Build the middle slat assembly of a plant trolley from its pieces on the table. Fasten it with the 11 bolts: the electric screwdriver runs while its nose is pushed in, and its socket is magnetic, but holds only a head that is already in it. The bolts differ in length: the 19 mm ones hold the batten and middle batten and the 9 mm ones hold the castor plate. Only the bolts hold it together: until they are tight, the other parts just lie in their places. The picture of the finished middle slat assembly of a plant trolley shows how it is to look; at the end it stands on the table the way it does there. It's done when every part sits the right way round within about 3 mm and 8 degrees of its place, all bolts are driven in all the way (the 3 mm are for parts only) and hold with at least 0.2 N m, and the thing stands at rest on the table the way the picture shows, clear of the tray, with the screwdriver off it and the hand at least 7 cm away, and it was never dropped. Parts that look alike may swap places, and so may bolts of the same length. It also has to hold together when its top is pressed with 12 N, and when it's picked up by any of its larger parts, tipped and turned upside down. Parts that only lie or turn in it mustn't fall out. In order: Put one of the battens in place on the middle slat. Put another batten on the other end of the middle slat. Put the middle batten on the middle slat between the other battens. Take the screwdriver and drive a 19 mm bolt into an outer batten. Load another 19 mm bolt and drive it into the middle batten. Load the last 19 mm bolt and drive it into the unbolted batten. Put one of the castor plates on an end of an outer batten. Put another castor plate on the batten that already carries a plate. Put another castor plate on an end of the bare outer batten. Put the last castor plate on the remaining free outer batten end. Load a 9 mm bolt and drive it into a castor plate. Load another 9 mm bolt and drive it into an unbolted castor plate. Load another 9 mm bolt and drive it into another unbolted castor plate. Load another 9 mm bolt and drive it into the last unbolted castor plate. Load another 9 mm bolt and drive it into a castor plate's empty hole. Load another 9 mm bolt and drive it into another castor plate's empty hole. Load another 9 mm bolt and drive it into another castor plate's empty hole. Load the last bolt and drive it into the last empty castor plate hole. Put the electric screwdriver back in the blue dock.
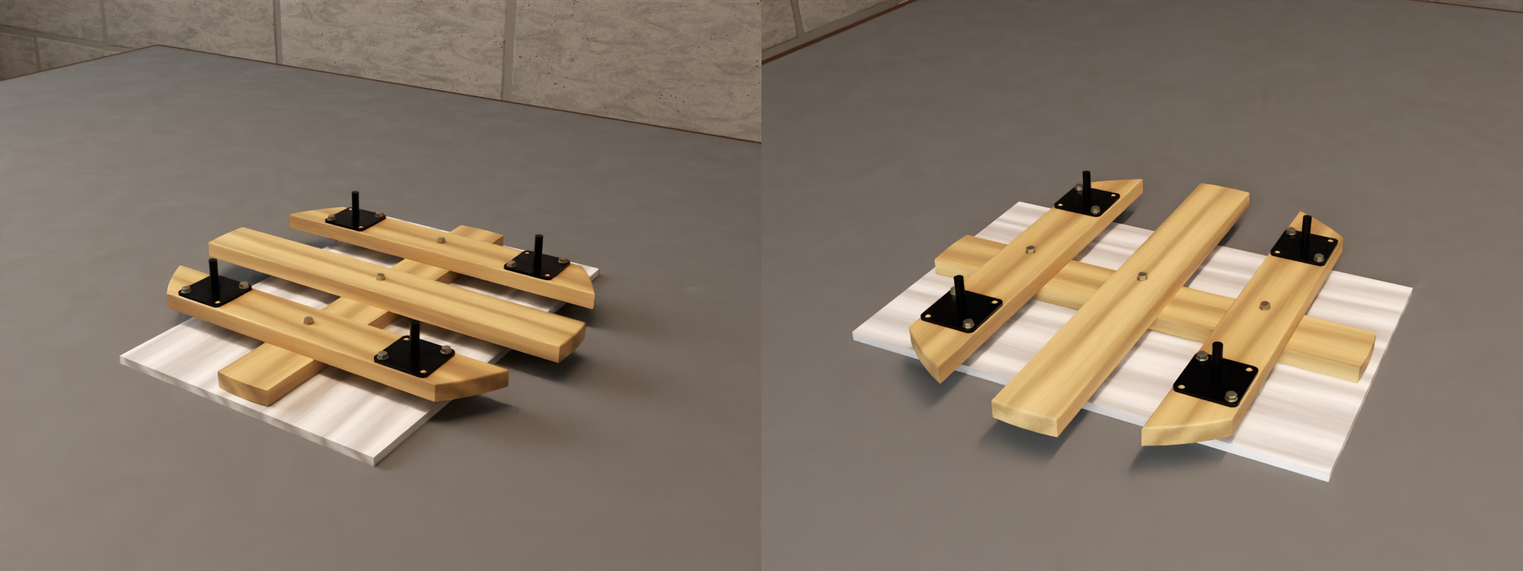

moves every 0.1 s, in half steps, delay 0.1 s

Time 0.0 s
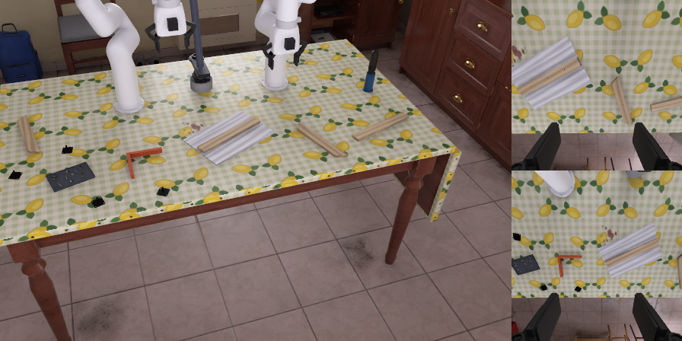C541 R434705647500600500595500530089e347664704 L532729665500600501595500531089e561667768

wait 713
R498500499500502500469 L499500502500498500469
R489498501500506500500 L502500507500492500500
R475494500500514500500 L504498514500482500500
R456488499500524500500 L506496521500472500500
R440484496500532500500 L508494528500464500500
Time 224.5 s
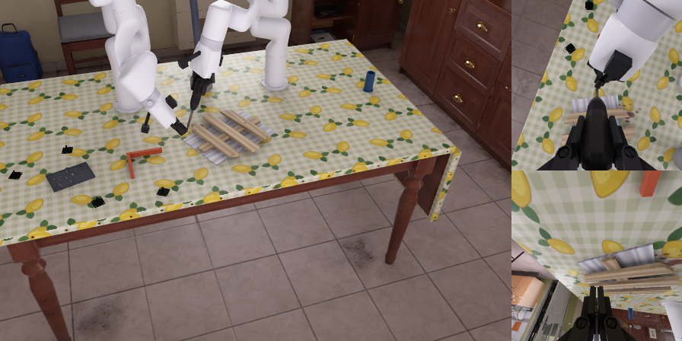C541 R441770619559581503479512597001e377660697 L456732627472594481439498579031e521663733

hold
hold
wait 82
R500500500498502499514
R500500500498502499503
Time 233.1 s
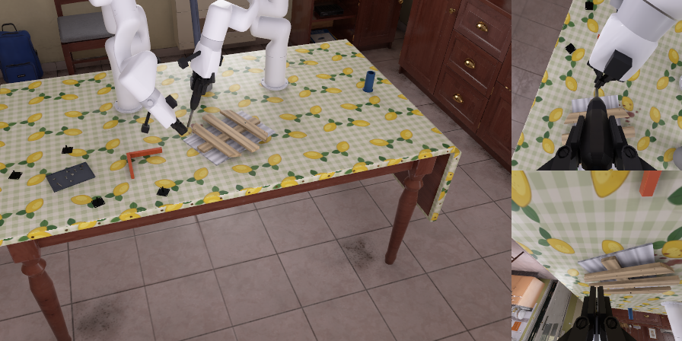C541 R441770619559581503479512597001e377660697 L456732627472594481439498579031e521663734

R497500501500500500500
R484500497
R467500492500498500500
R447500483494494500500
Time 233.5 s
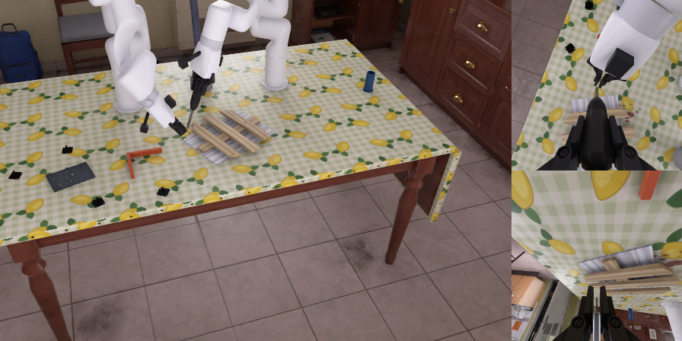C541 R438770618559581502479513597008e376660698 L456732627472594481439498579031e521663734

R434504477487486502503 L503498503
R431506474480478504500 L510500509501500498500
R436510476475472505500 L523504520504500493500
R445510475475472505500 L541508538508500488500
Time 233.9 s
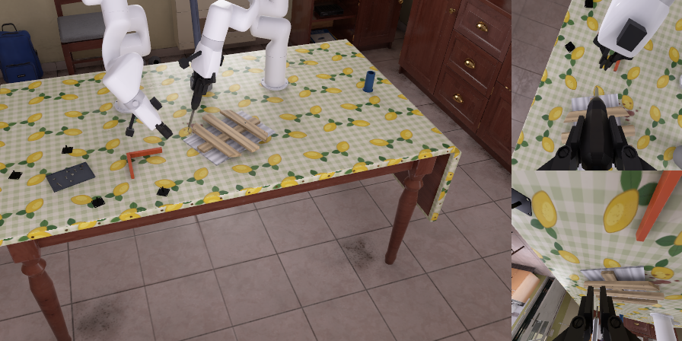C541 R426770614557582500467523592009e375660698 L458732629473594482439498579031e522663734

R444510472475472507500 L557512553512498481500
R444508472473470506500 L571516568515498478500
R439508473473470506500 L577520574518500474500
R445508475475470507500 L577524570518500476500
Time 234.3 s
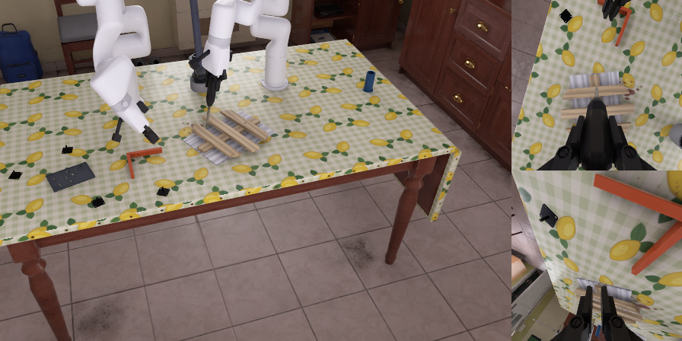C541 R413773608554584496446538575011e374660696 L472736642488599491438499579031e525661743

R442508471476470509500 L568536565515500478500
R443508474476470509500 L547548544511500485500
R443508474477470507500 L524552524507500492500
R441510473477470507500 L510544509
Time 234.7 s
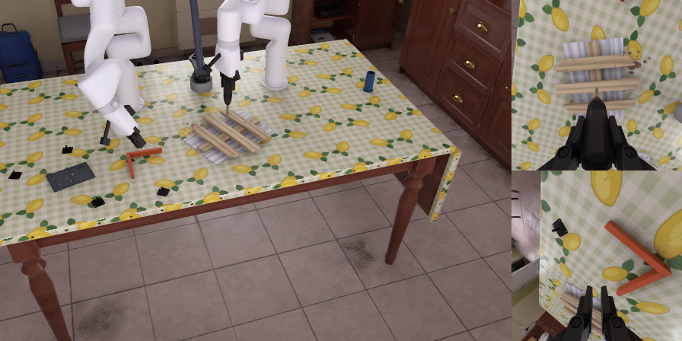C541 R401774603550586492430546554011e374661692 L482745651499600500438500578031e526660747

R442510471476470509500 L501526503501500498500
R441508473476468509500 L498514499
R443510476476468509500 L498510499
R443508474476470509500
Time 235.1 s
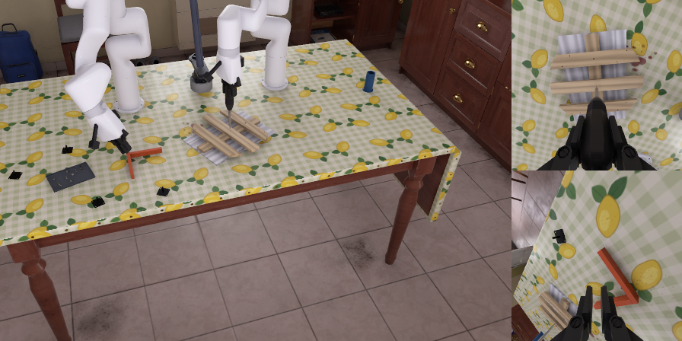C541 R389776597547587488417548529011e374661688 L482749652500600500438500578031e525660745

R446510473478470510500
R443508474478470510500
R443508476479468512500
R441510475479468512500
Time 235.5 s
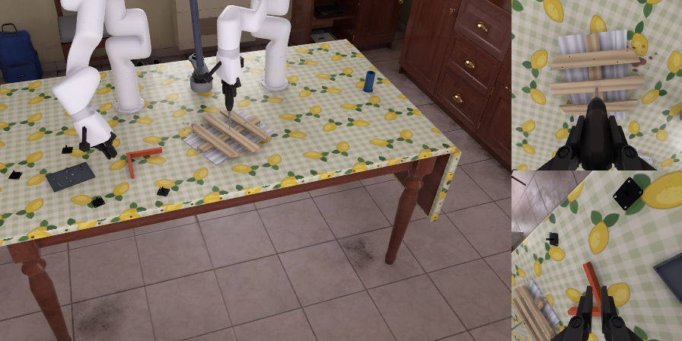C541 R379778593544588485411546506011e373662685 L482749652500600500438500579031e525660745

R443510474479468512500
R443512476480470511500
R446508473479468512500
R442510471479468512500
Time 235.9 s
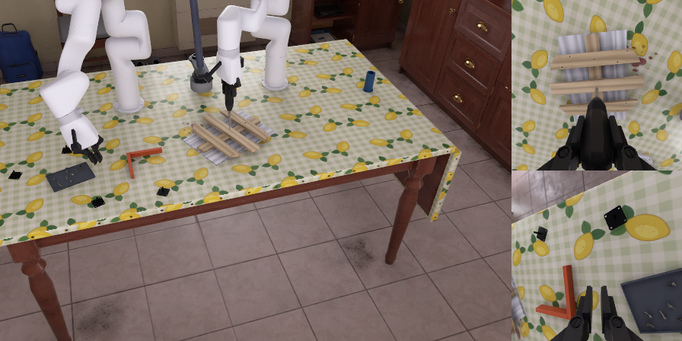C541 R366781587540590481410535476011e372665678 L482749652500600500438500579031e525660745

R446508473479468512500
R441508473481468513500
R441506473481468515500
R441506475481470515500e481512479
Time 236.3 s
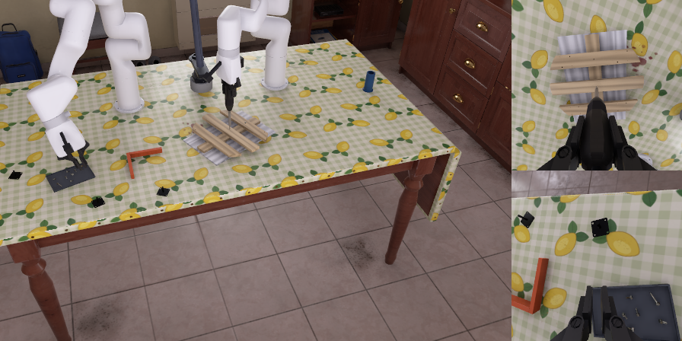C541 R356782582537590478415524454011e371666673 L482749652500600500438500579031e525660745

R441508475483470514500
R442508471483468516500
R450516474483468514500
R458532481486474512500
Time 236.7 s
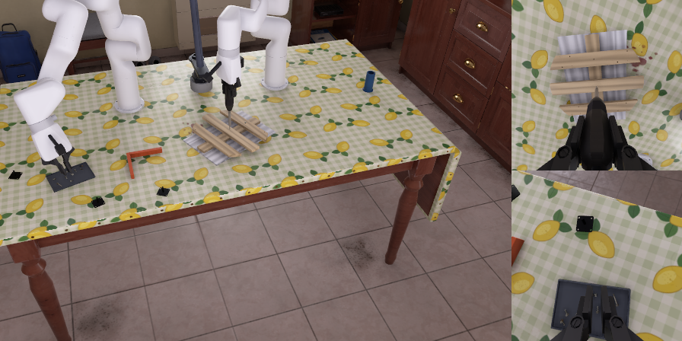C541 R344784576533591475426508433011e367669668 L482749652500600500438500578031e525660745

R469542486491484510500
R488538492494492505500
R495526496
R497518501500500500500
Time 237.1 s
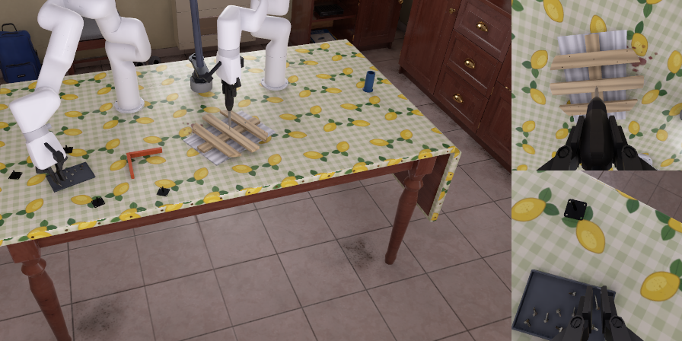C541 R338791574531591473433500425011e365673662 L482749652500600500438500579031e525660745

R499510502
R501504503
hold
hold
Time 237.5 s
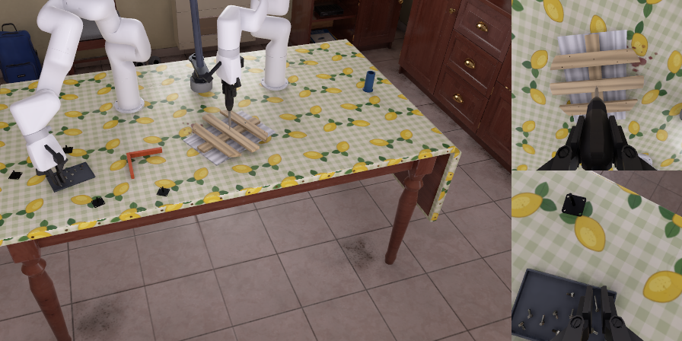C541 R338793574531591473433501426011e364674661 L482749652500600500438500578031e525660745

hold
hold
hold
hold
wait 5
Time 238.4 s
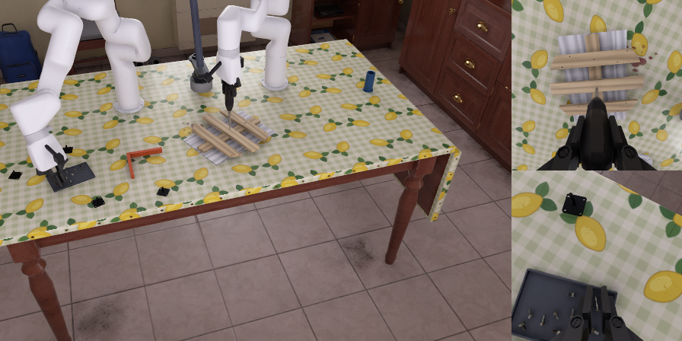C541 R338793574531591473433501426011e364674661 L482749652500600500438500579031e525660745

hold
hold
hold
hold
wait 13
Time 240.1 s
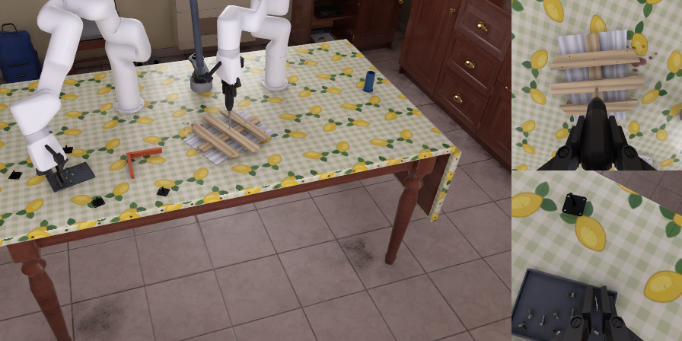C541 R338793574531591473433501426011e364674661 L482749652500600500438500578031e525660745

hold
hold
hold
hold
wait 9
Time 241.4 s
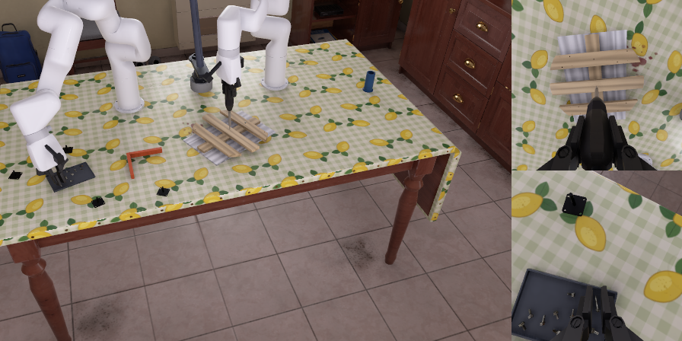C541 R338793574531591473433501426011e364674661 L482749652500600500438500579031e525660745

hold
hold
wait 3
R500502500499502502500
R500506500499504502500 L500500500
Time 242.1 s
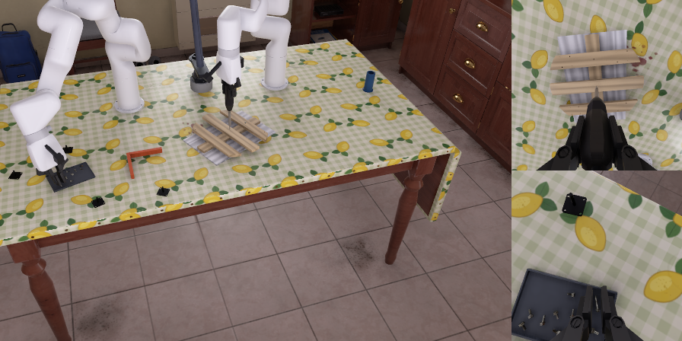C541 R338793574531591473433500426011e364674661 L482749652500600500438500579031e525660745

R501510503500504500500 L500504500
R499510502500504500500 L500506500
R499510502 L500506500
L500504500
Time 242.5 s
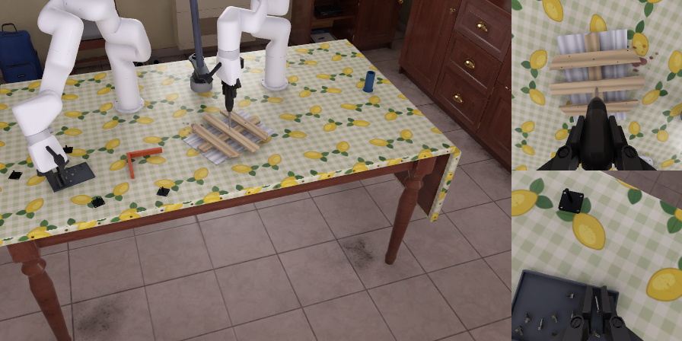C541 R338795574529591472431500428011e364675661 L482750652500600500438500578031e525660745

R500506500
L500500500
R500506500 L501498498
R500504500500502500489 L501500498
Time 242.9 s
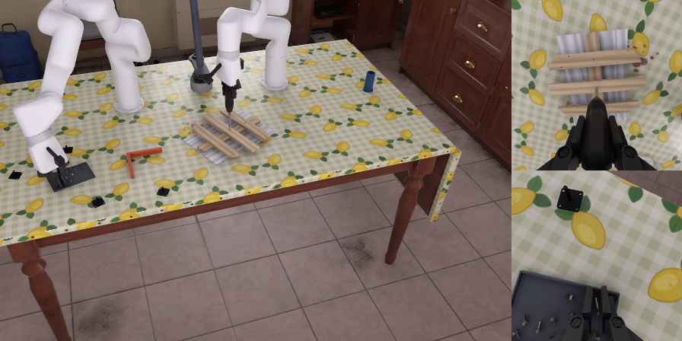C541 R338796574529591472431500428011e364675660 L482751652500600500438500579031e525660745

R500506500
R502504501500500500500 L500500500
R500504500
hold
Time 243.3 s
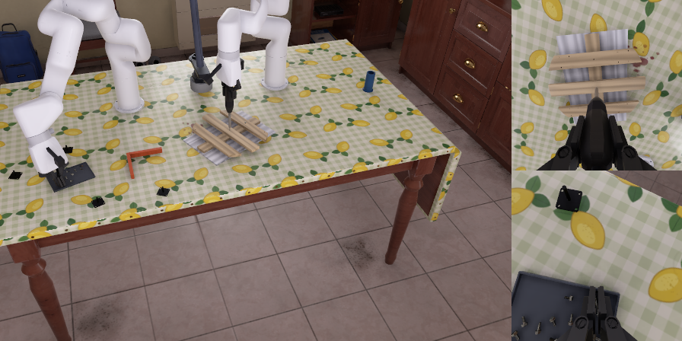C541 R338796574529591472431500428002e364675660 L482751651500600500438500578031e525660745

hold
hold
hold
hold
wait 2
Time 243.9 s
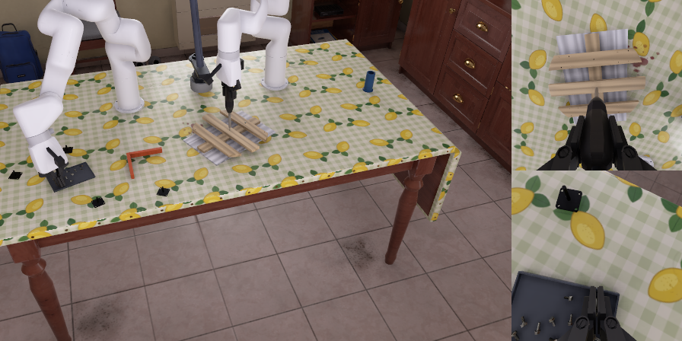C541 R338796574529591471431500428001e364675660 L482751651500600500438500579031e525660745

hold
Re479498506
hold
hold
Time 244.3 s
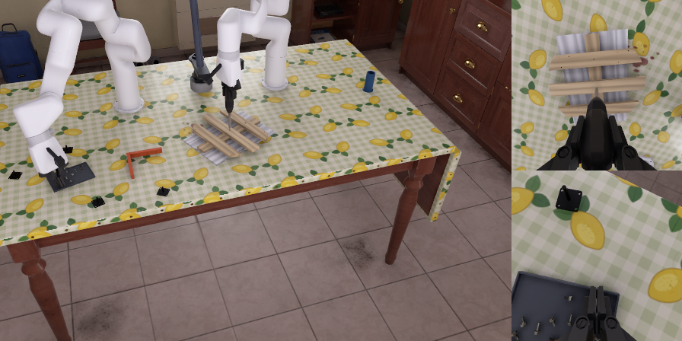C541 R338796574529591472431500428001e362675661 L482751651500600500438500579031e525660745

hold
hold
hold
hold
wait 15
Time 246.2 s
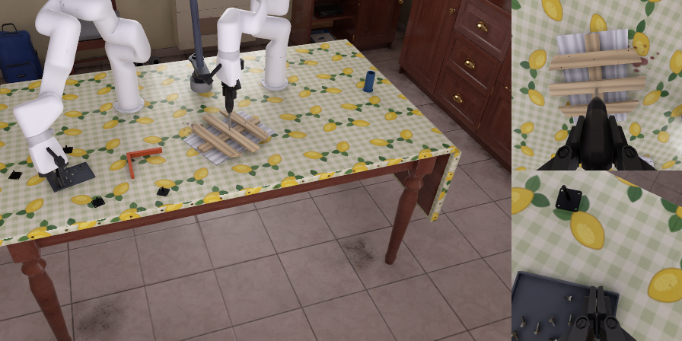C541 R338796574529591471431500428001e362675661 L482751651500600500438500579031e525660745

hold
hold
hold
hold
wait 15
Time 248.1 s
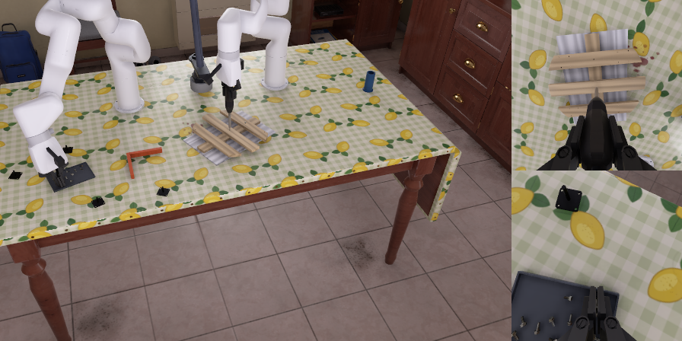C541 R338796574529591471431500428001e362675661 L482751651500600500438500579031e525660745

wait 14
R499500502 L500500500
R499490502 L500508500
R503474503 L499514502
R513450504503506497500 L499518502
R526440510510512495500 L500516500
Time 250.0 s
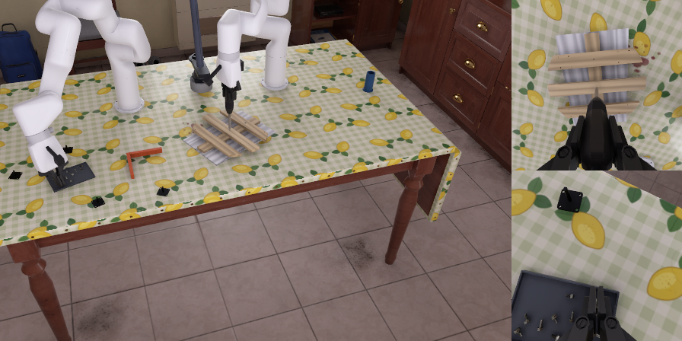C541 R339793575529591471430500428001e363672664 L482754652500600500438500578031e525661744

R540452519516518490500 L500514500
R552472527521524488500 L501514503
R561486534523528486500 L501512503
R560488529523528486500 L501512503
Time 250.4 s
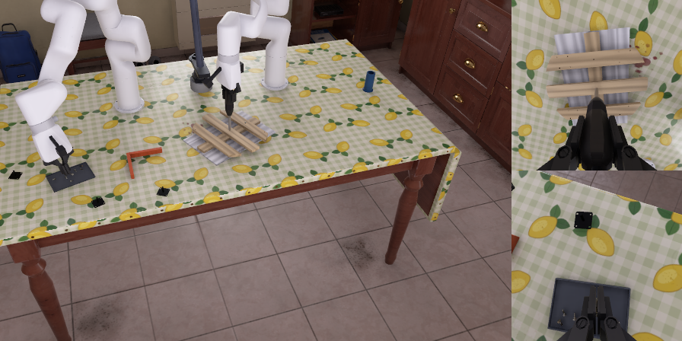C541 R347784579532592477421513440001e367668671 L482755651500600500438500578031e525661743

R560492529525528487500
R560494529524526489500
R560492529524526491500 L499510502
R561490532526528489500
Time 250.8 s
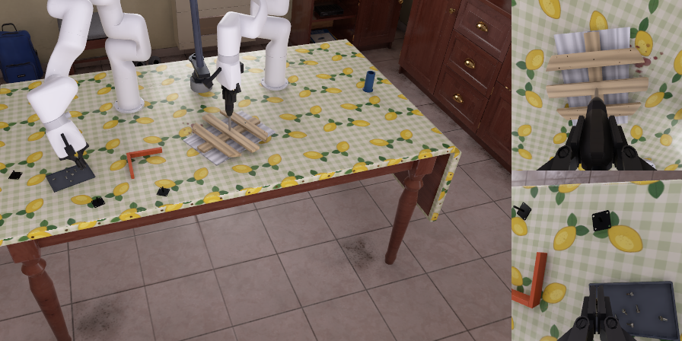C541 R358783584536592485413527458001e369666674 L482755651500600500438500578031e525661743

R559492531526528491500
R560492529526528491500 L501512503
R562492530526528491500
R558492529525526493500
